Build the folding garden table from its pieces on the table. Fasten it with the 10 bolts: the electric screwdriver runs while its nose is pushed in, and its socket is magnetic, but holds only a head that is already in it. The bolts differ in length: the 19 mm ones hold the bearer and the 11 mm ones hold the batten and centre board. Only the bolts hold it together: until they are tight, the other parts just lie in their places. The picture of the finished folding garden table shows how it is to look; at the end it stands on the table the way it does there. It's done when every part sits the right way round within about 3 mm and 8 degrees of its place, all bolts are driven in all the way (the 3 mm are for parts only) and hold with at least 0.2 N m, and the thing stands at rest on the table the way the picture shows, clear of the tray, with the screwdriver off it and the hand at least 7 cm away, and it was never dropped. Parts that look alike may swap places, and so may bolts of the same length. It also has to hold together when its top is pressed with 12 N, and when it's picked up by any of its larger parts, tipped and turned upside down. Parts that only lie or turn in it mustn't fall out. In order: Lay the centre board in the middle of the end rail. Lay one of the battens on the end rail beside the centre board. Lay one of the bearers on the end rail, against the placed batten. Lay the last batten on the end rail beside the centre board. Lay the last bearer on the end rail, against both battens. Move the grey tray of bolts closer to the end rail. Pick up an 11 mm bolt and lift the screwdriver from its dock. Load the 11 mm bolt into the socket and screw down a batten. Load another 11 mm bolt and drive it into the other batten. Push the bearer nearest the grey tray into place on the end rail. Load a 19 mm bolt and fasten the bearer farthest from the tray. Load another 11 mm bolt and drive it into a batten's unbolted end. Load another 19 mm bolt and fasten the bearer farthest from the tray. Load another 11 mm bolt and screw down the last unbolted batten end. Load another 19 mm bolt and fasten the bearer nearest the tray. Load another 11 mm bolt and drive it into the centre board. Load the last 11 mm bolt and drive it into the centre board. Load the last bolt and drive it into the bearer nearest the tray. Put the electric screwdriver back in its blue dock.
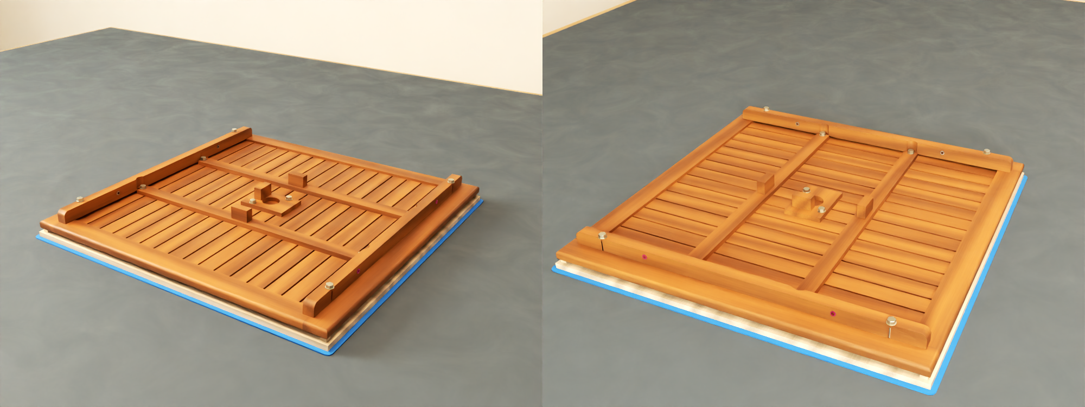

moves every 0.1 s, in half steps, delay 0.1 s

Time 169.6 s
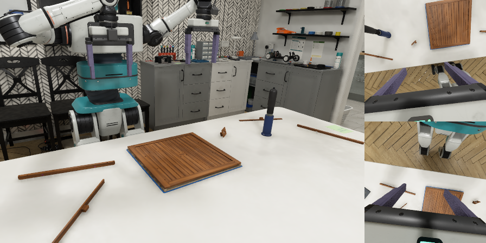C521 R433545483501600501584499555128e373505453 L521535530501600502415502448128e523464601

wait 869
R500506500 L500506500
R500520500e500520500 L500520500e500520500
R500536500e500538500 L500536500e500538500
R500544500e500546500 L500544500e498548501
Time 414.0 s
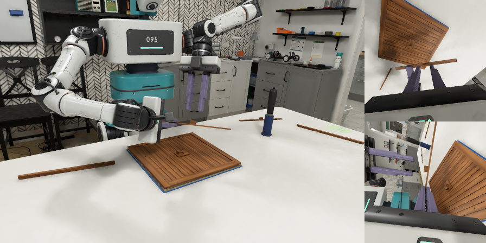C521 R496573450541537583492592463003e403549431 L509563443489593464590494456032e567482524

L497530486
L497532486
L498526487
L498520492
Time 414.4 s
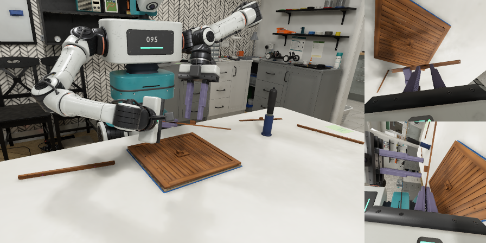C521 R496573450541537583492592463003e403549431 L508570440489593464590494456032e566485520

L498514496
L499508498499500498468
L499504498
hold
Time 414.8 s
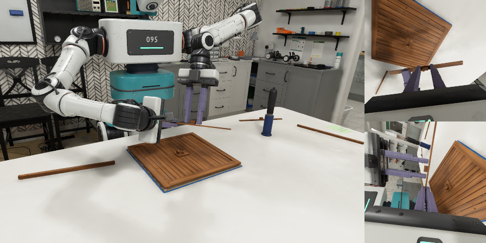C521 R496573450541537583492592463003e403549431 L507573439489593464590493456032e565486518

hold
hold
hold
R500498500500500500515
R500498500500500500514
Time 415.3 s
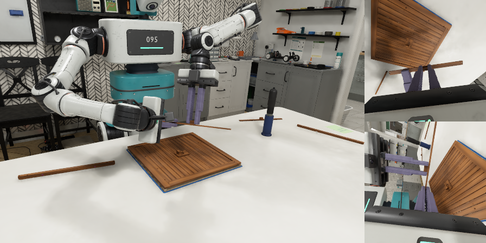C521 R496573450541537583492592463003e403549431 L508573439489593464590493456017e565486518

hold
hold
hold
R497500495
R494496488
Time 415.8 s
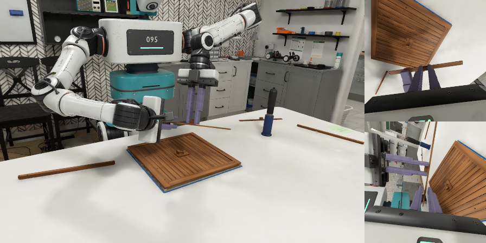C521 R496573450541537583492592463017e403549431 L507573439489593464590493456017e565486518

R488490477 L500504500503494501500
R483486466 L499510503506488504500
R468488460494498501500 L498520505510478506500
R452492459487496500500 L497532508515466508500e482502478
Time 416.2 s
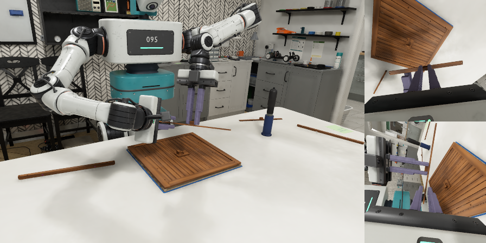C521 R493571445541537583492593463017e403547431 L507574439490593465592495460017e565487517

R436500468479494498500 L498540510520456508500
R423508477470492498510 L497546511524446508500
R412518482462488499500 L496552513524440508500
R408526487459486499522 L497552513522440504500
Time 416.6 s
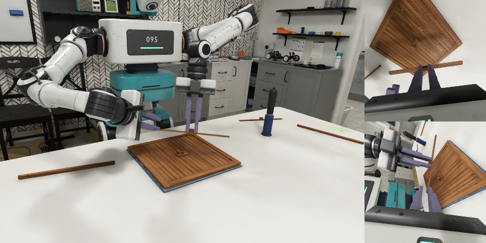C521 R480571438538550578495585448017e393543429 L508583440494597477600505493017e560489510

R406530487457484500500 L497550513521444502500
R404532488458484501500 L496548513521448501500
R405532490461482502500 L497546511517458498500
R405534490462480504500 L499544507511470499500
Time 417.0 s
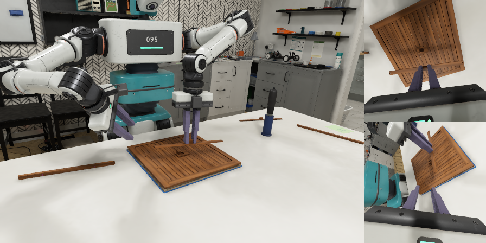C521 R458578436531573561502563423039e375537433 L509595443498600492593505537017e554495503

R406534487461480507500 L499540503506482499500
R407536485461478507500 L500534500503492501500
R407536485463478508500 L500526500
R403536487464478509500 L498518501
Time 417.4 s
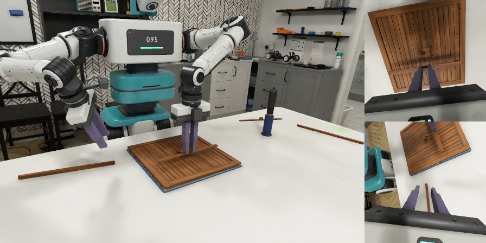C521 R437587434520590539514537408039e359530441 L509604444500600498586501551017e551500499

R403540487465478511500
R406542487465478511500 L500502500
R416540489470480511500
R427534488474482511500 L500500500
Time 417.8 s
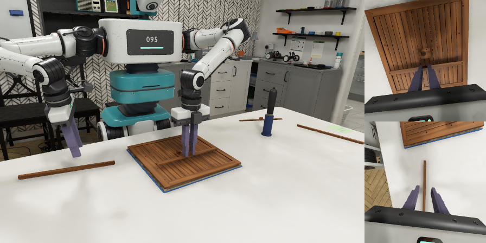C521 R416596431508598516528513405039e345521452 L509606444499600498586502551017e551502499

R443526489480486508500
R462516492485490506500
R480508497
R493502499
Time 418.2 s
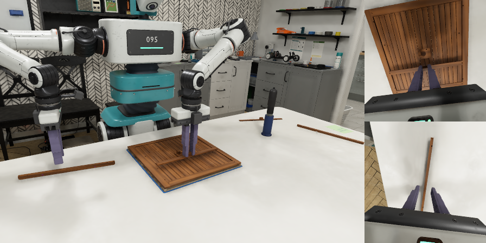C521 R403602429502600500538499408039e339513460 L509606444499600498586502551017e551502499

R497500499
hold
hold
hold
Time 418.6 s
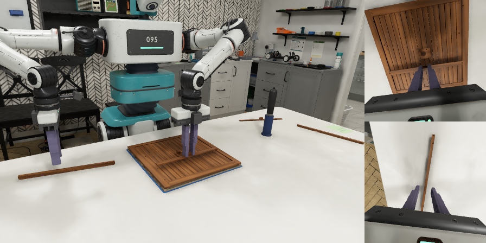C521 R402602428501600499538499408039e339512460 L509606444499600498586502551017e551502499

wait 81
L500502500
L500508500
L500514500
L500516500
L500512500
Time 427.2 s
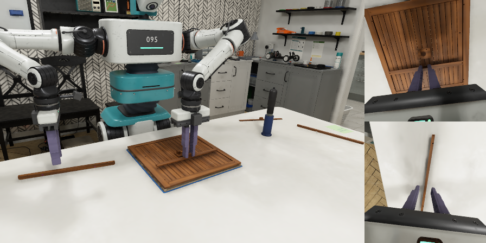C521 R402602428501600499538499408039e339512460 L509608444499600498586502551017e551503498

L500508500
L500506500
L500506500
hold
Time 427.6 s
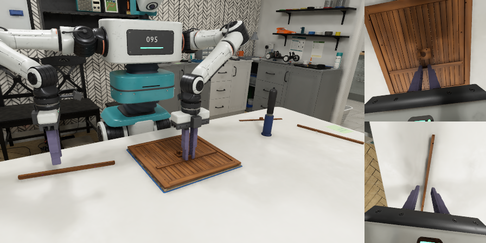C521 R402602428501600499538499408039e339512460 L509610444500600498586501551017e550504498

hold
L499506498
L499506498
L499504498500500500500
hold
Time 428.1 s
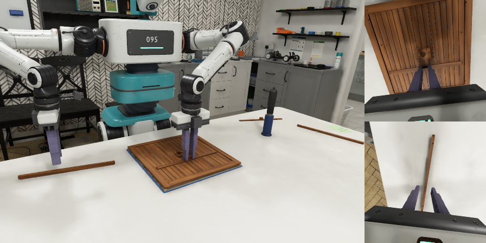C521 R402602428501600499538499408039e339512460 L509610444500600498586501551017e550504498

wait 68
R500502500498500501490 L499504498500500500515
R500508500 L499504498500500500513
R499516498500500500485 L499500498
R498524496 L500486500
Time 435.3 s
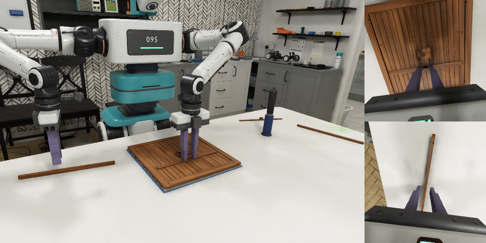C521 R402604428501600499538498408024e339512460 L509610444500600498586501551031e550504498

R499530498 L500468500
R500532500 L500450500
R500530500 L500444500e503462510
R501524502 L500452500
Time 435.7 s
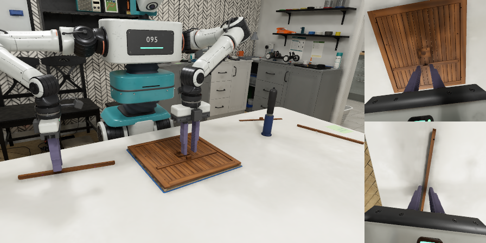C521 R401609428501600499538499408024e340514459 L509604443500600498586501551030e551500499

R501516502 L501468502
R500510500 L501486502
R499506498
hold
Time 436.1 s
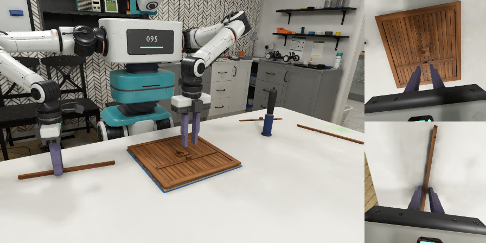C521 R402613428501600499538499408024e341516458 L509596444500600498586501551030e551495501

hold
R500500500500500500476
L500500500
hold
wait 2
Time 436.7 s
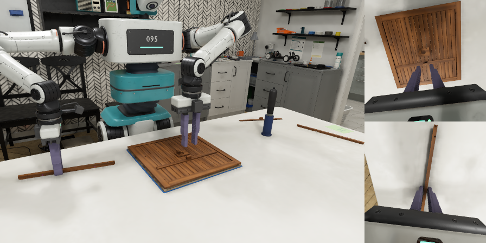C521 R401614428501600499538499408016e341516458 L509596444500600498586501551030e551495501

hold
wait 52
R500498500 L500496500498502501500
R500492500 L500490504495504507500
R501484502 L500480509488506515505
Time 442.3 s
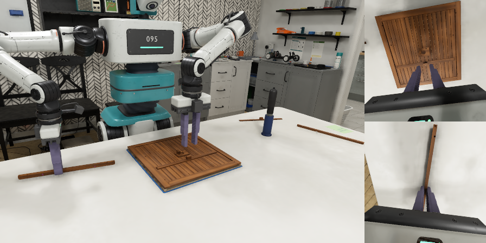C521 R401614428501600499538499408008e341516458 L509596444499600498586502551030e552495501

R503472501502500499500 L500464513480512526500
R511462503504502495500 L500448518471518535504
R526456511508506489500 L499434521464522543500
R544456520514510484500 L499426525458524546500
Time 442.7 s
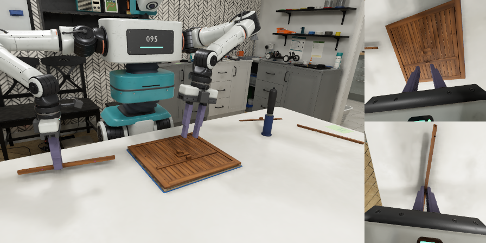C521 R402608428503600500538499407008e340514459 L509587446480597483588525541035e566494515

R566460527523514475500 L500422527455522548500
R583462531529518465500 L501420529452522547500
R595462537535520462500 L504420529449520544500
R600460537536520461500 L506422529449518542500
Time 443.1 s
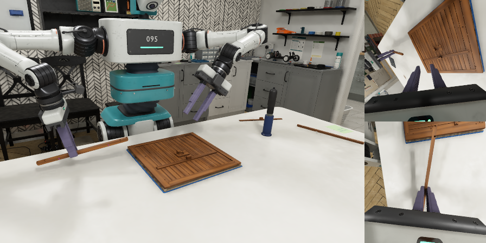C521 R416598434522596515528508404008e340514459 L508568452444573460576564510034e584506546

R601460538537520463500 L507430526454514537500
R599458539540520464500 L506440520462510531500
R597458540540518464500 L505456513473506523500
R593456538543516465500 L502474508483504515500
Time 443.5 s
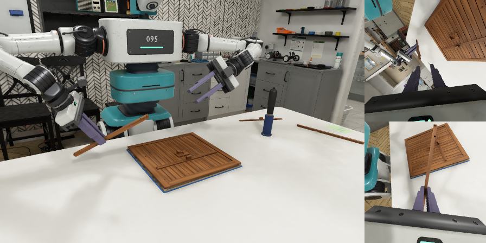C521 R439589443551579535519530406008e343518455 L510551459424538447556580477034e586520568

R592454536544516466500
R593454533544514466500e526538476
R592454536546510467500 Le501498497
R592452536546508467500
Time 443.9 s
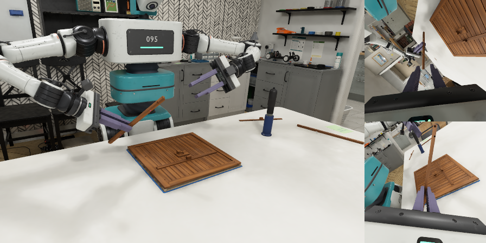C521 R457579450570553548519551416008e348526450 L510547460421529446551581470034e586523571

R591454537547508469500
R590454535547506469500
R590452535547504469500 L500500500
R586454532546502472500
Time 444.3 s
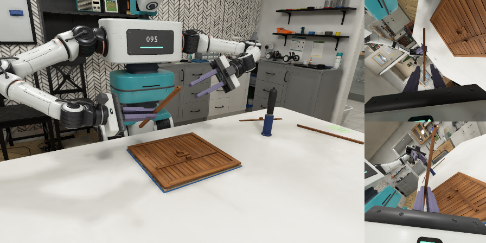C521 R480567458582510556532574441008e359541445 L510547460421529446550581471034e586522571

R575458529541500475500
R559466524534500478500
R540476516524500485500
R524484508513500491500
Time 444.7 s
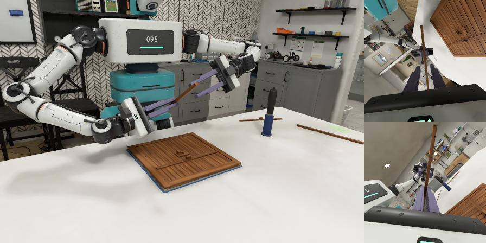C521 R496558464580476554547581466008e373558446 L510547460421529446550581471034e586522571

R511492503
hold
hold
hold
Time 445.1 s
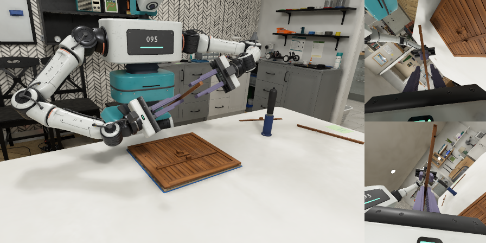C521 R499556465579470553551581471008e376562447 L510547460421529446550581471034e586522571

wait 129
L500500500500500500493
L496502497
L489504492500502500490
L482508487
L477510482
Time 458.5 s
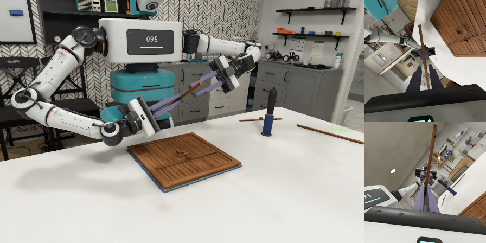C521 R499556465579470553550581470008e376562447 L509548459421529446550581470024e586522569

L475512481502502499500
L473512482
L478510487
L484506490
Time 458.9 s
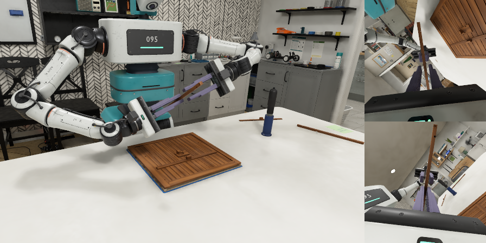C521 R499556465579470553550581471008e376562446 L503550455420530448550581470024e586524562

L489504492
L495502494499500498476
L498502496
L497500499500500500500
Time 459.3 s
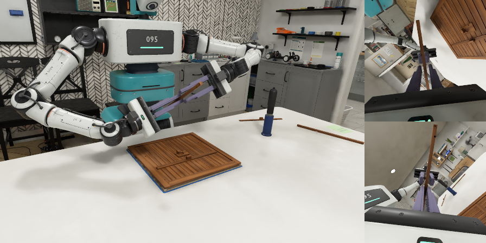C521 R499556465579470553550581471008e376562446 L501551454420530448551581470024e586524559

L500500500
hold
hold
R500500500500500500514
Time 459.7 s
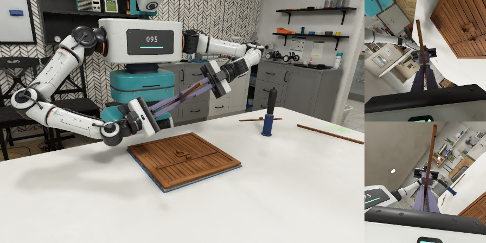C521 R499556465579470553550581470008e376562446 L500551453420530448550581470008e586524559

hold
hold
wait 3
L500500500
R500500500
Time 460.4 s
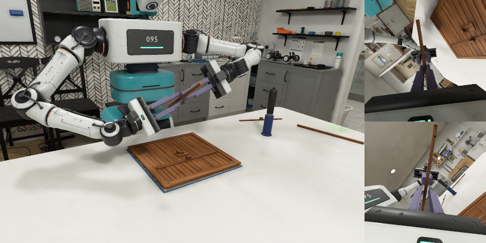C521 R499556465579470553550581471022e376562446 L501551453420530448551581470008e586524559

hold
R496502497
R489504492
R478508484 L504508503505498497500
R469512480 L510518506512498492500
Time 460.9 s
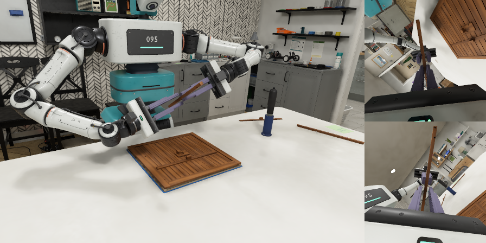C521 R498556464579470553550581470022e376561447 L501552454421531448551581470008e586524559

R466514477 L519532511523496484500
R465514475 L527550518532492475500
R472510481 L535564525542488467500
R481508489 L544572529548486462500e495422464
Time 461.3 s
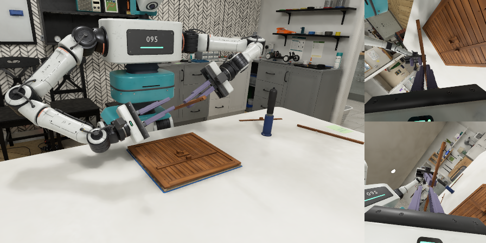C521 R490559459580470553550581470022e371559448 L505561456429552452563576489008e586517558

R491504496 L551574530551482458500
R497502499 L552574532550478457500
L553574533547478456500
L555570533543476453500e465444423
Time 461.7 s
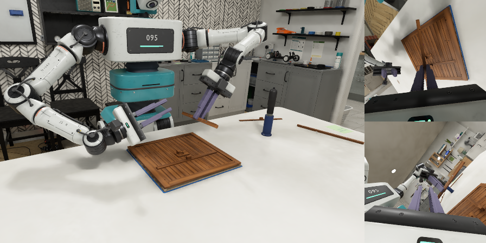C521 R488560458579470553550581470022e371558448 L516580462457585470583551524008e584501549

L552566532540476455500
L547560530534478458500
L535556525526484467500
L524552517518488477500e482518451
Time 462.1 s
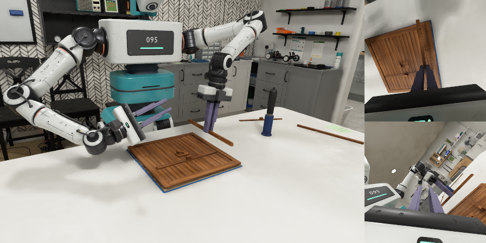C521 R488560458579470553550581471022e370559448 L528595469491599491587512547008e576492532

L514542509510492488500
L505534504
L501524502499500498500
L498518501
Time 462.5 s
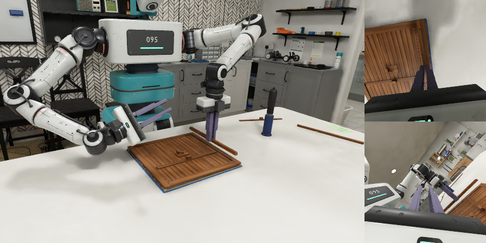C521 R489560458579470553550581470022e370559448 L531604471499600498586502552008e573496524

L498510501
hold
hold
hold
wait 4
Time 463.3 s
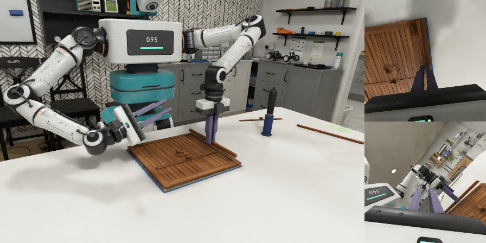C521 R488560458579470553550581471022e370559448 L531606471499600497586502552008e573497523

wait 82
L500504500503500501500
L500510500
L499514503501500502500
L499516503502500504500
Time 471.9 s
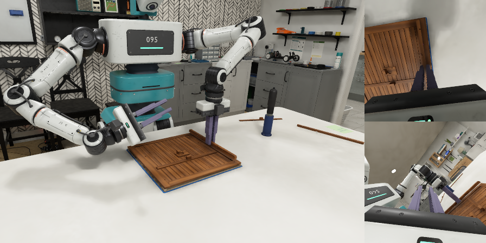C521 R489560458579470553550581471022e370559448 L531608471499600499586502551008e573498522

L501514502e504518500
L500510500
L500508500e506518504
L498506501
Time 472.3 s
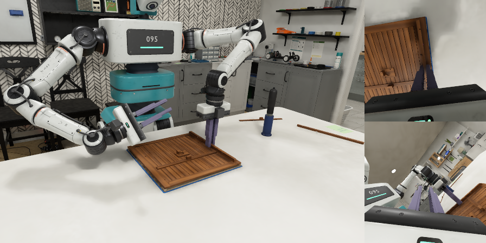C521 R488560458579470553550581470022e370559448 L531610472498600499586502552008e574501522

Le505514504
hold
hold
hold
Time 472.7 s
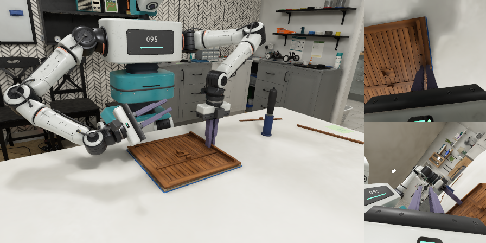C521 R489560458579470553550581471022e370559448 L531610472498600499586502552008e575503523

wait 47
L499506498500500500515
L499506498500500500513
hold
hold
L501504502
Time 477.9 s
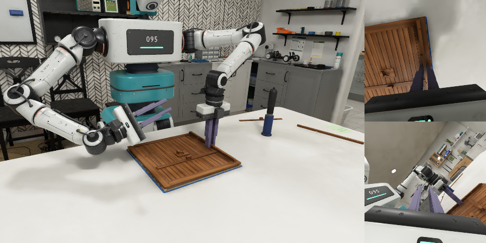C521 R488560458579470553550581470022e370559448 L531611471498600499586502552022e574504523

hold
L501498502
L501484502
L500466500
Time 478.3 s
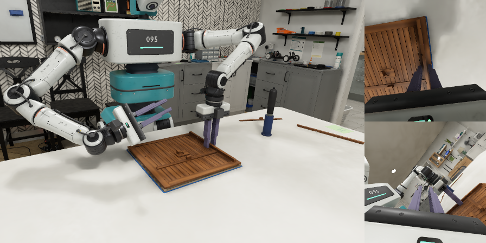C521 R488560458579470553550581471022e370559448 L531610472498600499586502552021e575503523

L499448498
L499444498
L500454500
L502468504
